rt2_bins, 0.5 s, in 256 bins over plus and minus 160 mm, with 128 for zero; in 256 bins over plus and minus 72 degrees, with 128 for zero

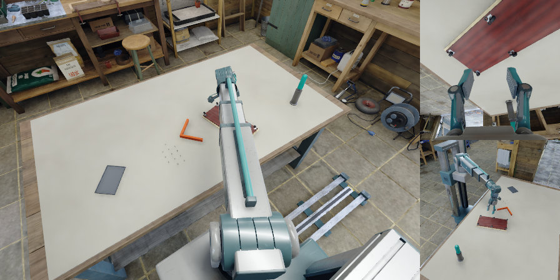R 609 -391 150, -6 -26 -96, 94 -34 3, 56. Base. Camera 18 130 902, 51 -33 -79, -54 -84 0

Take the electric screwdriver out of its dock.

0 121 41 149 134 124 104 106 128 128 128
